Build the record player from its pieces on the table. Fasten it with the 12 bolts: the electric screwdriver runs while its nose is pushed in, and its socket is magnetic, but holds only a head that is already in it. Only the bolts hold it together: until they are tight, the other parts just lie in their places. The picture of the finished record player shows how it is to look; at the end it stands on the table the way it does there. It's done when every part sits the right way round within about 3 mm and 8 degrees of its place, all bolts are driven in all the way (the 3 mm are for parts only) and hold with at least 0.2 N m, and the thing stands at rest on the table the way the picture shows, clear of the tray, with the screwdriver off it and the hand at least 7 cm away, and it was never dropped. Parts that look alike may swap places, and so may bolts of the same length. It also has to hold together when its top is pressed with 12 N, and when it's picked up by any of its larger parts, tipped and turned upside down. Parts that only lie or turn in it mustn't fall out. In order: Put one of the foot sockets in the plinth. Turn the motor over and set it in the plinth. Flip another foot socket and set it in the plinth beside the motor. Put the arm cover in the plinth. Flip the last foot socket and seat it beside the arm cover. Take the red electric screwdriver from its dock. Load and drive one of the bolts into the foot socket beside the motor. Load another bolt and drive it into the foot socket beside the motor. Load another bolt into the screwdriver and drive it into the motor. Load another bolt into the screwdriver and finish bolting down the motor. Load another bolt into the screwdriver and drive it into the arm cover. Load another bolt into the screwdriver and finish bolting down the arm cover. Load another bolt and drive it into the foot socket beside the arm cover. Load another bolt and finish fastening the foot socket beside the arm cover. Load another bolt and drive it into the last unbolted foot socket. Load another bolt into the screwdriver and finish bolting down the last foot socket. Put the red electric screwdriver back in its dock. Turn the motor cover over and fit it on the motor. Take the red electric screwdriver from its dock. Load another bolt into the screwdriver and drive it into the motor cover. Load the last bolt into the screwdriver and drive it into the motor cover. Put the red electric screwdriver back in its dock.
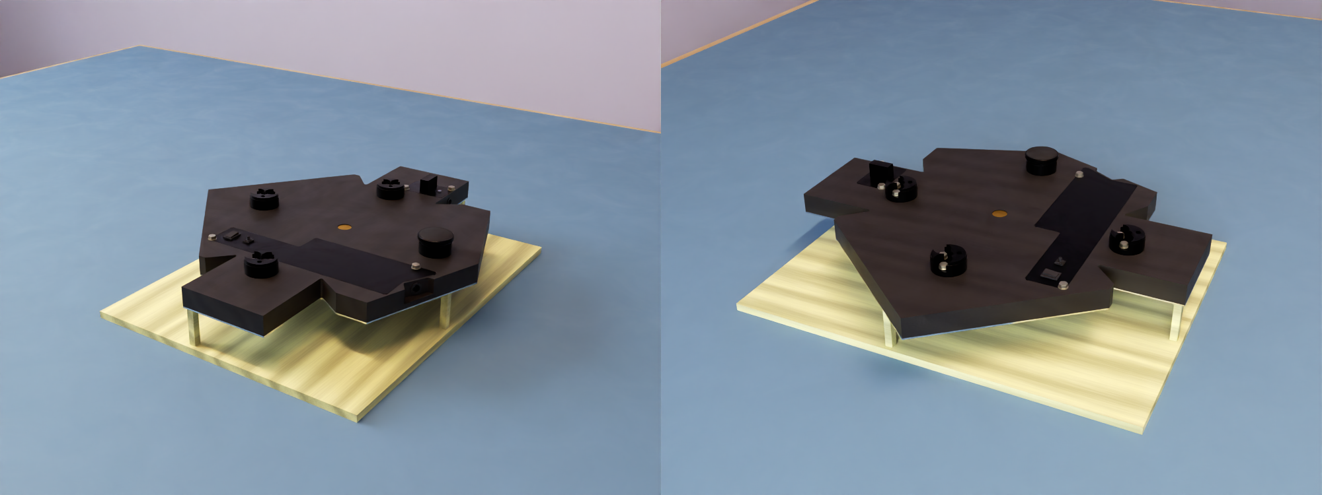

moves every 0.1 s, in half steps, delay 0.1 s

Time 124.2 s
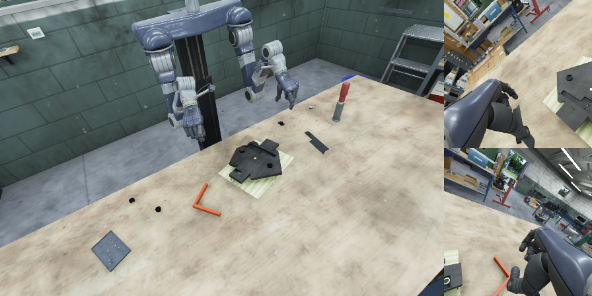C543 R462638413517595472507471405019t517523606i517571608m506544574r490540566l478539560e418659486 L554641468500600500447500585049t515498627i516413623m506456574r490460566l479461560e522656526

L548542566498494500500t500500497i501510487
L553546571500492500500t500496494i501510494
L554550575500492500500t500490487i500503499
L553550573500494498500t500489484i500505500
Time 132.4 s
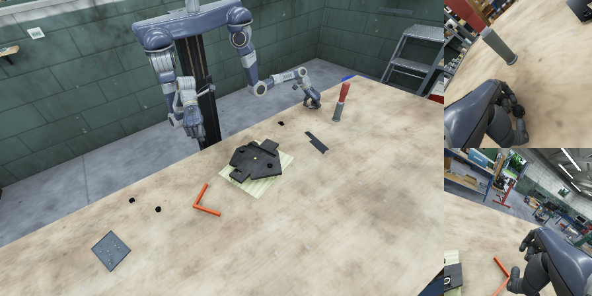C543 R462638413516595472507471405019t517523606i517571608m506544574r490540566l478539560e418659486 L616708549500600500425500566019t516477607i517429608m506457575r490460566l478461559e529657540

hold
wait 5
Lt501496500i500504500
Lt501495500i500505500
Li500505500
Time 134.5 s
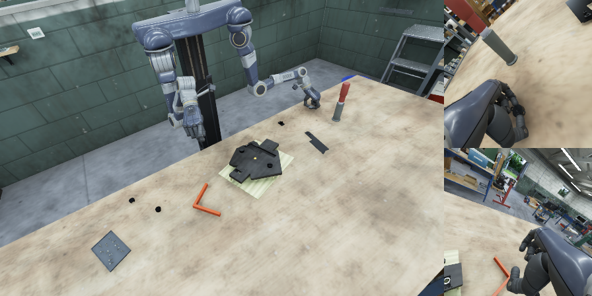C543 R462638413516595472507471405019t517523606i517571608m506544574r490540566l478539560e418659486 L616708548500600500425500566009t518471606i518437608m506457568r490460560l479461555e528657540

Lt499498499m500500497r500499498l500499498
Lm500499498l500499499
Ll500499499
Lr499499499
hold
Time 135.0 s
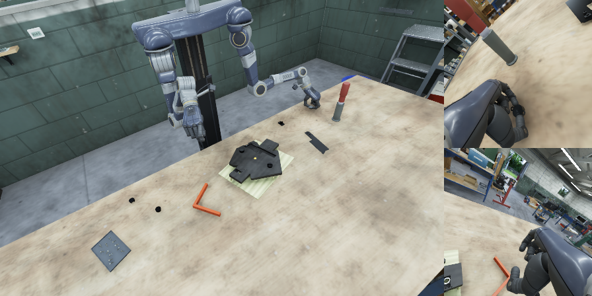C543 R462638413516595472507471405019t517523606i517571608m506544574r490540566l478539560e418659486 L616708548500600500425500566010t518471607i518437608m506456565r490458557l478459552e528657540

Lr499499499
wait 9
R500500502500498498500 L498494502
R503502504501496496500 L498490502
R505504505501494490500 L500478500i500505498
R510506511502490486500 L502462498
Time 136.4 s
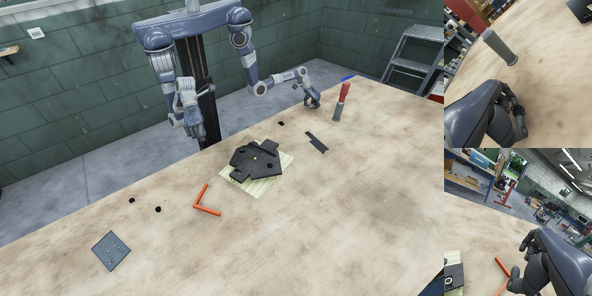C543 R463638413519594473508471405019t517523606i517571608m506544574r490540566l478539560e418660488 L616707549500600500425500566010t518471607i518437608m506456565r490458557l478459552e529657540

R516510514503486481500 L497446494500500502500
R520512513503482477500 L490436489499500504500
R522512511502482475500 L478436477496500511500
R524514511502482475500 L464444463492498515500
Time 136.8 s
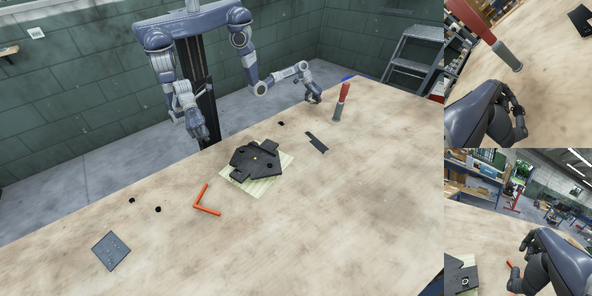C543 R468640416536591478515471405019t517523606i517571608m506544574r490540566l478539560e417660497 L615695546498600499425499566010t518471607i518437608m506456565r490458557l478459552e529657539

R522514513502482475500 L448456451491498520500
R522514515502482475500 L436470439489498524500
R522514515504484475500 L432476433488498528500
R522514515504484475500 L429478432486498528500
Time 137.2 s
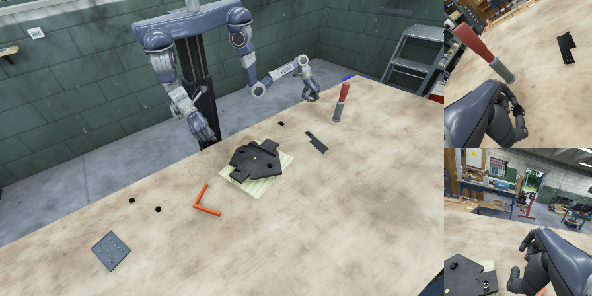C543 R474643419554583486522470407019t517523606i517571608m506544574r490540566l478539560e417658507 L603686534482598492424492565010t518471607i518437608m506456565r490458557l478459552e524658538

R522512513502482475500 L432478433486496528500
R522512513502482475500 L434476433488496528500
R522512513502482475500 L437476432488498528500
R522512513502482475500 L438476434486498528500
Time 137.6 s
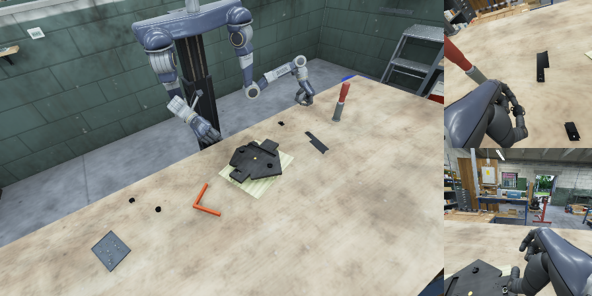C543 R480646422570572497529468410019t517523606i517571608m506544574r490540566l478539560e418657512 L588681519463591482425482564010t518471607i518437608m506456565r490458557l478459552e518659539

R522512513504482475500 L438474434486498526500
R522512513504482475500 L436474435488498526500
R522514511502482475500 L432476435488496528500
R522514509502482475500 L429478432486496528500
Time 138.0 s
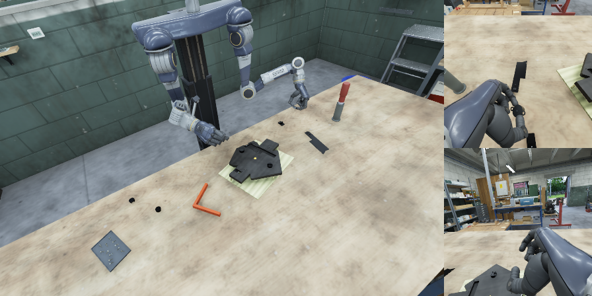C543 R486648425581558509535464413019t517523606i517571608m506544574r490540566l478539560e418657512 L573675503446580473428473565010t518471607i518437608m506456565r490458557l478459552e513659541

R520514509504482475500 L429480432486498526500
R520516509504482475500 L432482433488498526500
R520516509502482475500 L435482433488496528500
R520514511502482475500 L437482432486496528500i501505498
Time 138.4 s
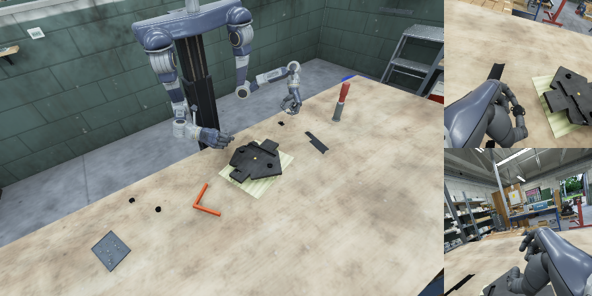C543 R491651427588541522539459418019t517523606i517571608m506544574r490540566l478539560e418658509 L558671488432564465433465566010t518471607i518437608m506456565r490458557l478459552e508660545

R520512511504482475500 L435482431486496526500
R520512509504482475500 L431482429488496526500
R522514511502482475500 L432480433488496526500
R522514513502482475500 L434480437486496526500
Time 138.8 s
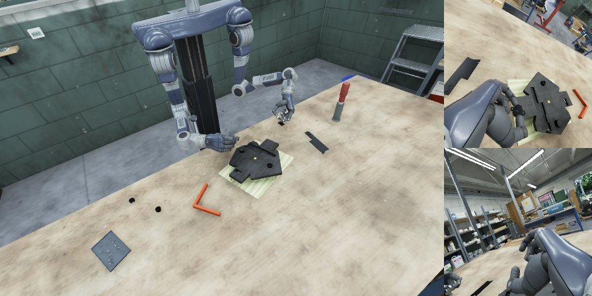C543 R496653430591523536542454422019t517523606i517571608m506544574r490540566l478539560e418659504 L543666471421545458440458568010t518471607i518437608m506456565r490458557l478459552e504659550

R522514511503482477500 L436482435486496526500
R522514511503484477500 L433484431488498526500
R524510511503486481500 L431484429488498528500
R526508514502488486500 L431482431486496526500
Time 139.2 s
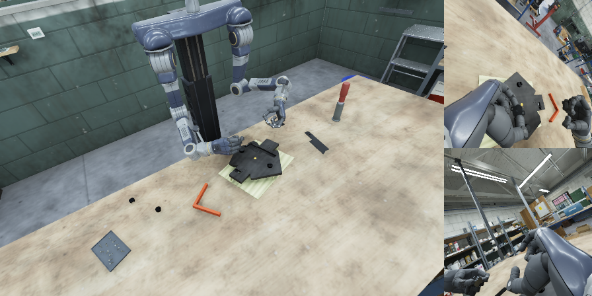C543 R501656432588506547543448427019t517523606i517571608m506544574r490540566l478539560e417660496 L528662456415524453447453571010t518471607i518437608m506456565r490458557l478459552e504659553

R524506515501492490500 L436484439487494524500
R520504515501496494500 L446488447489496522500
R514500512 L462492459492498515500
R509498509 L476492473496498511500
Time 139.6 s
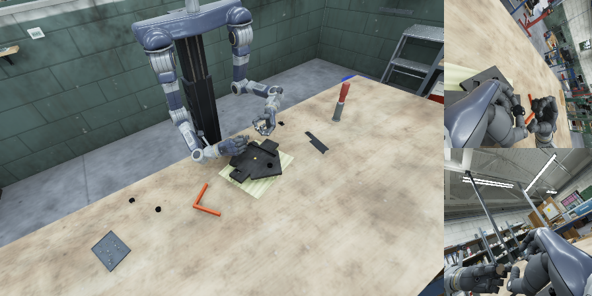C543 R506657435585500552544445428019t517523606i517571608m506544574r490540566l478539560e417660493 L514658443414504450455451574010t518471607i518437608m506456565r490458557l478459552e505659553

R505498505 L486494486497498507500
hold
hold
hold
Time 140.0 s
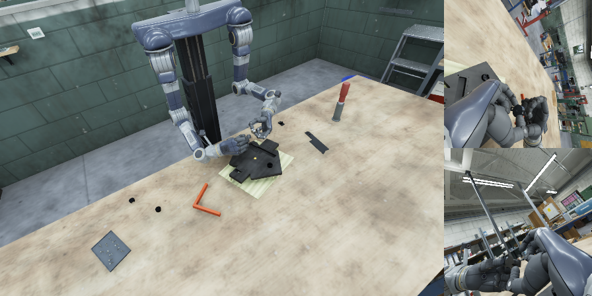C543 R507657436585500552544446428019t517523606i517571608m506544574r490540566l478539560e417660493 L512657440414500449456450575010t518471607i518437608m506456565r490458557l478459552e506659553

L500498502
hold
hold
hold
R500498502
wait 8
Lt500498499
hold
hold
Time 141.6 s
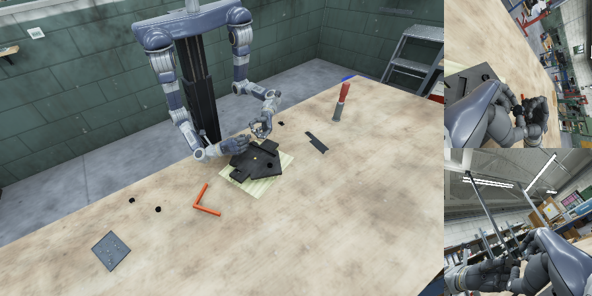C543 R507657436585500552544446428019t517523606i517571608m506544574r490540566l478539560e417660493 L512657440414500449456450575010t518471607i518437608m506456565r490458557l478459552e506659553

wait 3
R500500502
R507498505500498498500
R513496508499498496500
R520498515
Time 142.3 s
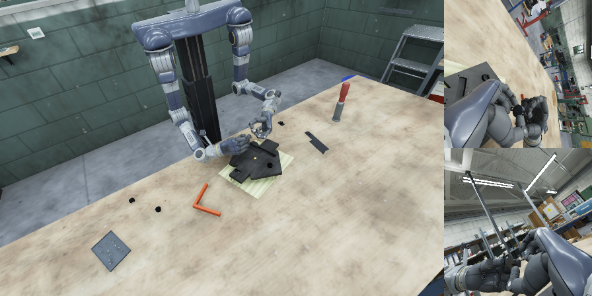C543 R508657436585499553544445429019t517523606i517571608m506544574r490540566l478539560e417660492 L512657440414500449456450575010t518471607i518437608m506456565r490458557l478459552e506659553

R525498519502500498500
R521498517
R516498514500500498500
R512500510
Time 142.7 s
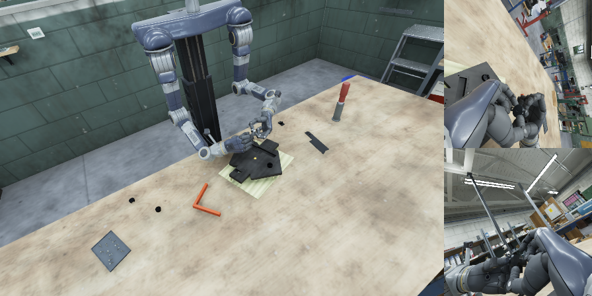C543 R513656439585498553543445428019t517523606i517571608m506544574r490540566l478539560e417660492 L512657440414500449456450575010t518471607i518437608m506456565r490458557l478459552e506659553

hold
R501500504
R500498502
hold
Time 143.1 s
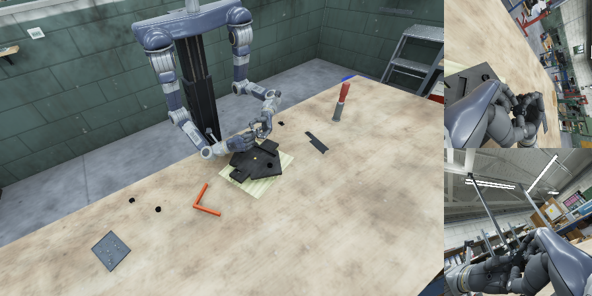C543 R514657440585497553543445429019t517523606i517571608m506544574r490540566l478539560e417660492 L512657440414500449456450575010t518471607i518437608m506456565r490458557l478459552e506659553

hold
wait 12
Rt501505500i501495500
hold
Rt500504500i500495500
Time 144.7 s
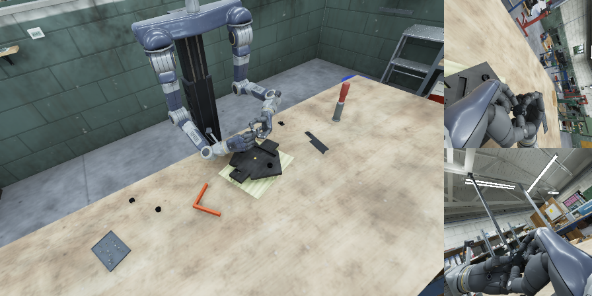C543 R514656440585497553543445429014t518526606i517568608m506544574r490540566l478539560e417660492 L512657440414500449456450575010t518471607i518437608m506456565r490458557l478459552e506659553

Rt500502500i500495500
Ri501495500
Rt500501500i501495500
Ri500499499
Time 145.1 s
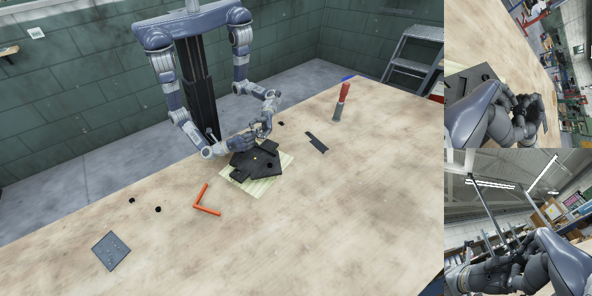C543 R514656440585497553543445428011t517528606i518563608m506543574r490540566l478539560e417660492 L512657440414500449456450575010t518471607i518437608m506456565r490458557l478459552e506659553

Rt500501499i500498498l501500499
Rt500503499i500497498m500500497r500500497l501500497
Rt500502499
Rt500503499i500496499m500500497r500500497
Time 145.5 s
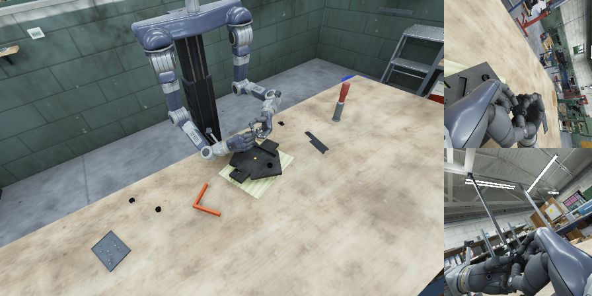C543 R514656440585497553543445429010t517529606i518563607m506544572r490540563l479539557e417660492 L512657440414500449456450575010t518471607i518437608m506456565r490458557l478459552e506659553

Rm500500497r500500497l500500497
Ri501495499m500500497
Rm500500497r500500497
Ri501495498m500500497l500501498
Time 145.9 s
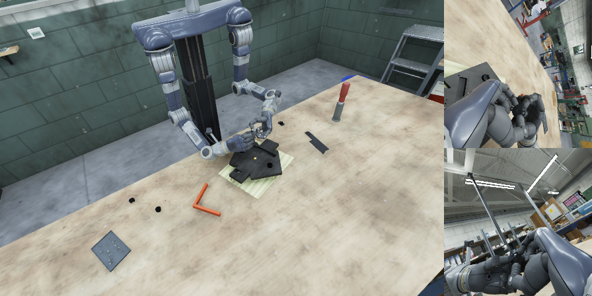C543 R514656440585497553543445429009t518529607i518563608m506544568r491540560l479539555e417660492 L512657440414500449456450575010t518471607i518437608m506456565r490458557l478459552e506659553

Rm500500497r500501498
hold
Rm500501498l500501499
Rr499501499
Rl500501499
Rr499501499
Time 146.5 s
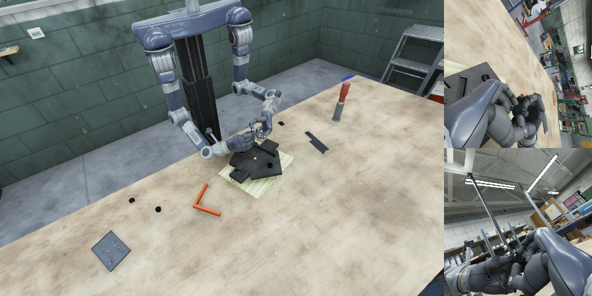C543 R514656440585497553543445429010t518529607i518563608m506545564r490542557l478541552e417660492 L512657440414500449456450575010t518471607i518437608m506456565r490458557l478459552e506659553

Rr500501499
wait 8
Lt500499499i501504498
Lt500499500i500501500
Lt500501500i500499500
Lt500503500i500498500
Lt500504502i500497500
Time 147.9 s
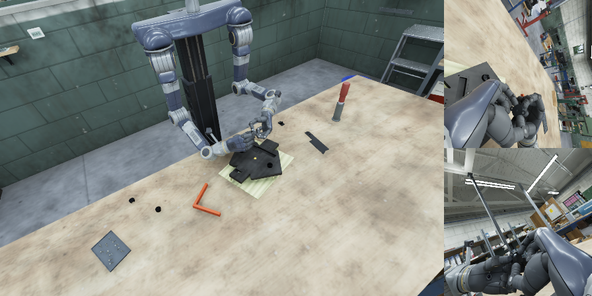C543 R514656440585497553543445429010t518529607i518563608m506545564r490542557l478541552e417660492 L512657440414500449456450575012t518472607i518435608m506456565r490458557l478459552e506659553

Lt499505501i499495500r500500501
Lt499504500i499494500m500501505r500500502l500500503
Lt499502498m500500506r501503504l500501503
Li500498500m500500506r500501506
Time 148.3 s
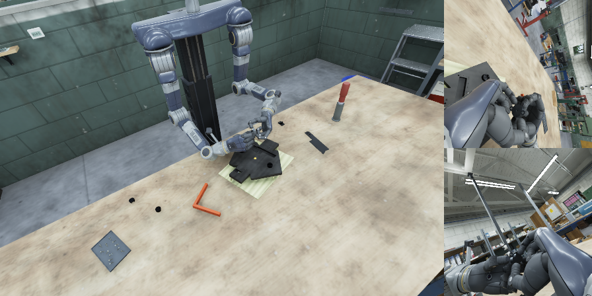C543 R514656440585497553543445429010t518529607i518563608m506545564r490542557l478541552e417660492 L512657440414500449456450575019t517477607i517429608m506456569r490459560l478459554e506659553

Lm500500505r500500504l500500502
Lr500499503l500500502
Lr500500502
Lm500500501r500500502l500500502
Rt500503498 Lm500500501
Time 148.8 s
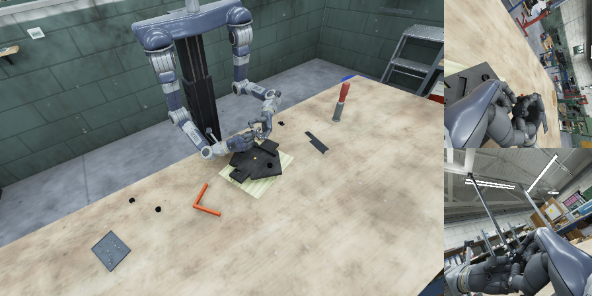C543 R514656440585497553543445429010t518529607i518563608m506545564r490542557l478541552e417660492 L512657440414500449456450575019t517477606i517429608m506456574r490459565l478460558e506659553

Lr500500501
Ll501501501
hold
hold
Ll500501501
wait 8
R498500500 L503500504
R494500501 L509498507
R490500498 L522498515
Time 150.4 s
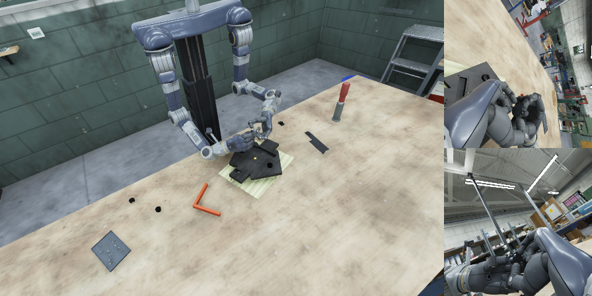C543 R514657440585497553543445429010t518529607i518563608m506545564r490542557l478541552e417660492 L513657440414500449456450575019t517477606i517429608m506456574r490460566l478461560e506659553

R485498494 L536496525
R483500492499498504500i500496499 L547494531501500496500
R485504492495498509500 L553490533502498490500
R489510496488500518500 L551478531507498479500
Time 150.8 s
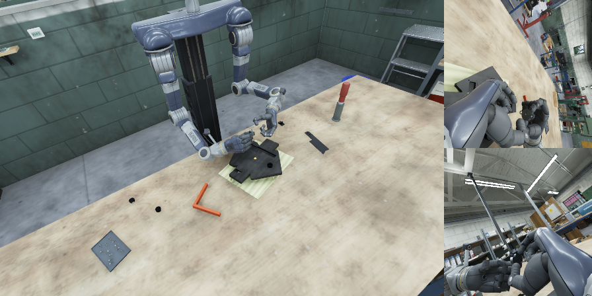C543 R511657439585500553544445429010t518529607i518563608m506545564r490542557l478541552e417660492 L521656445414502448454451574019t517477606i517429608m506456574r490460566l478461560e505659552

R496516501482498529500 L540464526511496468500
R503522508476498540500i501495498 L530454522514496458500
R510524513471498549500 L519450517517496449500
R514526516467498553500 L514448514518494445500
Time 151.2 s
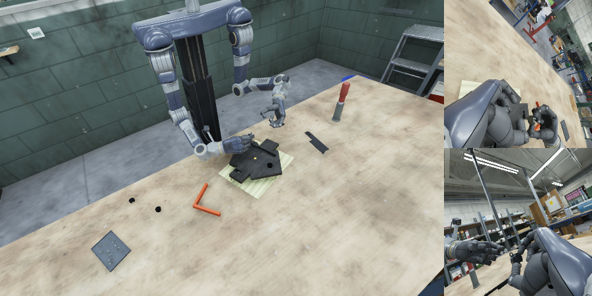C543 R511663439580529552559448438010t518529607i518563609m506545564r490542557l478541552e417660494 L530649451420529447440458568019t517477606i517429608m506456574r490460566l478461560e508660547

R516528516468498555500 L512450512520492442500
R518530515468498555500 L519456517520492442500
R518532515466496556500 L530464524520494444500
R518532515466496556500 L539476531520494444500
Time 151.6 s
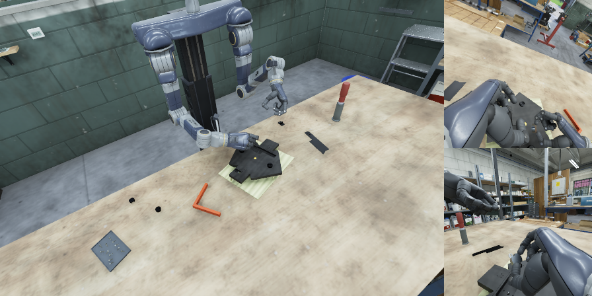C543 R514671442559570541579463450009t518530606i518563609m506545564r490542557l478541552e417660491 L536641454445567450422479559019t517477606i517429608m506456574r490460566l478461560e514659538

R519532519466498556500e505498453 L546486538520494444500
R521532521466498556500 L553492543520494442500
R519532517466498556500 L557494546518494443500
R519536519469498551500 L555496544518494447500
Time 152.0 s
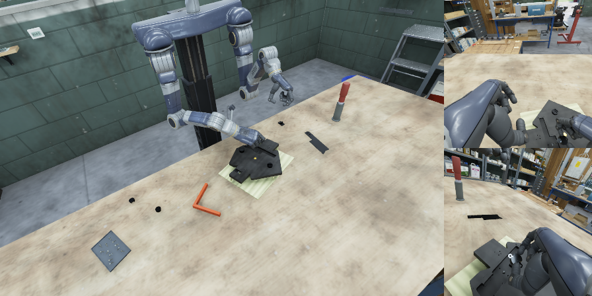C543 R518679445522595521590488459009t518530606i518563609m506545564r490542557l478541552e420659479 L548638463481590461416506554019t517477606i517429608m506456574r490460566l478461560e515659537

R517540518474500542500 L548496539517494453500
R512540512480500529500 L537496529513496464500
R507536507488500518500 L523498521509496476500
R503528504493500509500 L510498513504498485500
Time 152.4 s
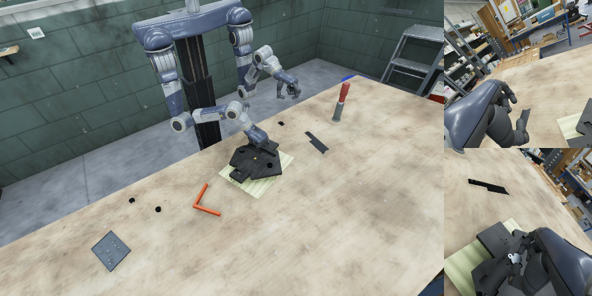C543 R520688448494600504591507460009t518530606i518563609m506545564r490542557l478541552e426657472 L559638471512595471419526553019t517477606i517429608m506456574r490460566l478461560e513660541

R500520502
R498514502
hold
hold
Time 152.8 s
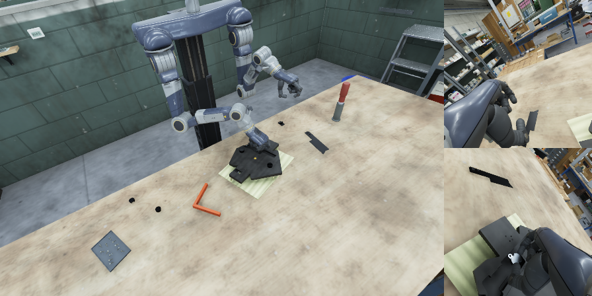C543 R521692448492600502591509460009t518530606i518563609m506545564r490542557l478541552e426657472 L560638472516595472420529552019t517477606i517429608m506456574r490460566l478461560e512660542

R498498500500500500500
hold
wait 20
R498500500505500493500
R498502498512502486500i501495497
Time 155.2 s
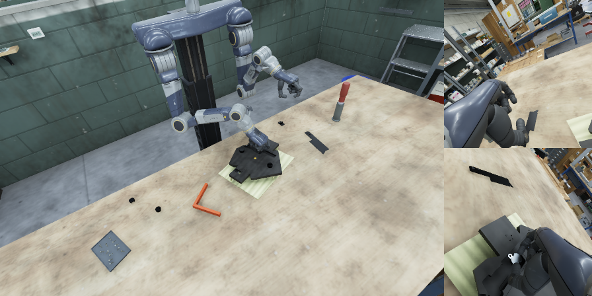C543 R521692448492600503591508460009t518530606i518563609m506545564r490542557l478541552e426657473 L560638472516595472420529552019t517477606i517429608m506456574r490460566l478461560e513660542

R493506495517502479500
R491508495520502473500t500502499
R493506495517504475500
R495504497512504482500t500502498
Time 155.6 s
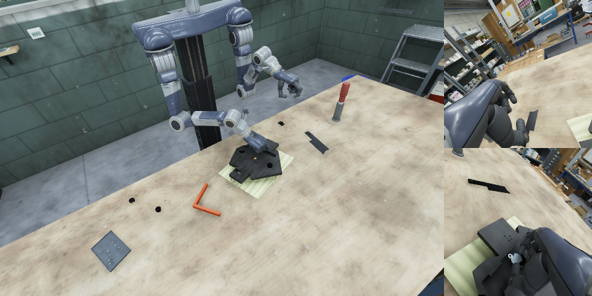C543 R520694447509598516591498459009t518530607i518563608m506545564r490542557l478541552e421659480 L560638472516595472420529552019t517477606i517429608m506456574r490460566l478461560e513660542

R498502498507502491500
R498500500503500495500i501496498
hold
hold
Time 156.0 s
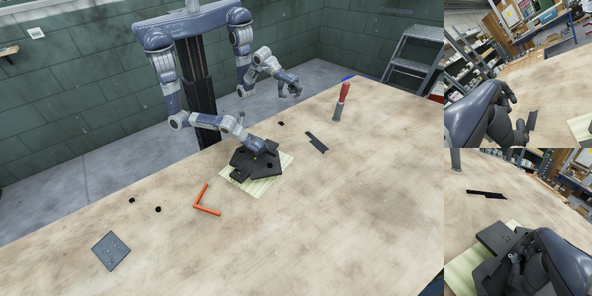C543 R520694447516597520590494458009t518530607i518563608m506545564r490542557l478541552e420659481 L560638472516595472420529552019t517477606i517429608m506456574r490460566l478461560e513660542

hold
hold
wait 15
R498500502500500502500
R498502502501498504500
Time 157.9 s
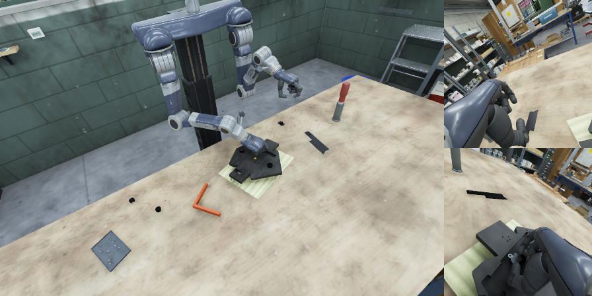C543 R520694447515597520591495458009t518530606i518563608m506545564r490542557l478541552e420659481 L560638472516595472420529552019t517477606i517429608m506456574r490460566l478461560e513660542

R498502502
R498502502
hold
hold
